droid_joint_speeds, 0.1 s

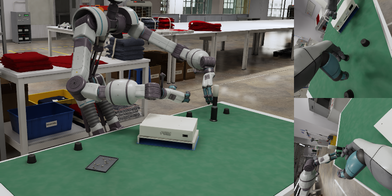R joints 44 39 -22 87 110 -60 42, 719 -168 209, -26 97 0, 85 23 -47, 56, tips 21 20 153, 33 96 154, 9 96 155. L joints 75 39 -64 89 70 -53 -40, 800 116 109, 30 11 -95, -27 96 3, 56, tips 21 -20 153, 34 -96 154, 9 -97 154. Torso joints 500. Base. Camera 1620 -2029 715, -50 83 -26, 85 52 3

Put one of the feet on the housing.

[0.00, 0.00, 0.00, 0.00, 0.00, 0.00, 0.00, 0.53, 0.000, 0.000, 0.000, 0.000, 0.000, 0.000, 0.000, 0.000, 0.000, -0.06, 0.02, 0.13, -0.19, -0.07, 0.03, 0.54, 0.52, 0.000, 0.000, 0.000, 0.000, 0.000, 0.000, 0.000, 0.000, 0.000, 0.000, 0.000, 0.000, 0.00]
